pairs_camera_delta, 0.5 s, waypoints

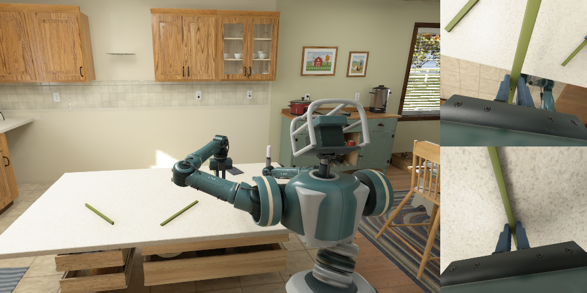R 280 344 1628, 0 96 29, 98 5 -18, 12. L 2 177 1365, 0 96 28, 99 -5 16, 17. Base. Camera 1568, 0 -96 -29

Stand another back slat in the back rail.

R: position x=+0 y=-14 z=-3 rotation rx=+0.1 ry=+0.0 rz=+0.1 grip=-12 | L: position x=+0 y=+0 z=+0 rotation rx=+0.1 ry=+0.0 rz=+0.0 grip=-17 | base forward=+0 left=+0 turn_left=+0.0
